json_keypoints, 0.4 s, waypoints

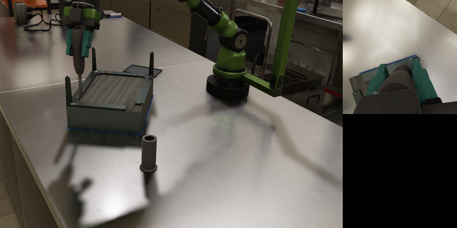R 621 42 248, 29 32 -90, 71 -71 -2, 37. Camera 977 1098 604, -49 -75 -44, -85 52 5
{"arm": {"points": [585.7, 3.7, 356.3, 600.7, 62.0, 248.7, 640.8, 22.0, 247.5]}}

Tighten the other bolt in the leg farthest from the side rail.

{"arm": {"points": [585.3, 2.4, 354.1, 603.7, 57.3, 246.4, 637.0, 24.0, 245.4]}}
